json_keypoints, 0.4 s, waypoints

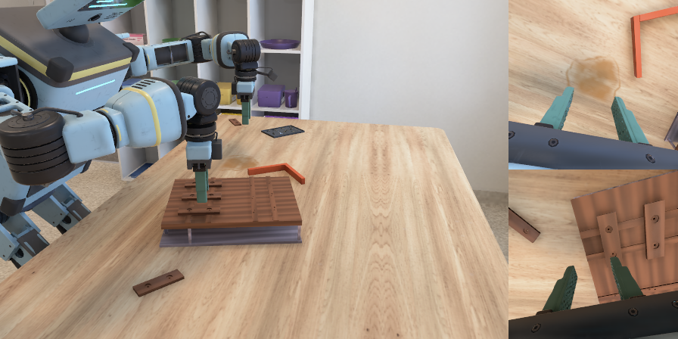R 522 -178 888, 0 0 -100, -29 96 0, 48. L 479 328 912, -1 0 -100, 18 -98 0, 54. Base. Camera 847 -975 1286, -24 90 -38, 97 25 -1
{"right": {"points": [522.3, -178.8, 1008.4, 532.2, -210.9, 888.3, 512.3, -145.8, 888.5]}, "left": {"points": [479.9, 328.2, 1031.9, 485.8, 291.8, 911.8, 472.2, 365.0, 912.0]}, "base": [0.0, 0.0, 0.000]}

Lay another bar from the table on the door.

{"right": {"points": [522.0, -176.5, 1008.4, 532.0, -209.8, 888.6, 512.1, -144.7, 888.2]}, "left": {"points": [479.5, 329.6, 1031.5, 485.5, 293.0, 911.4, 471.8, 366.2, 911.5]}, "base": [10.1, -22.3, 0.000]}
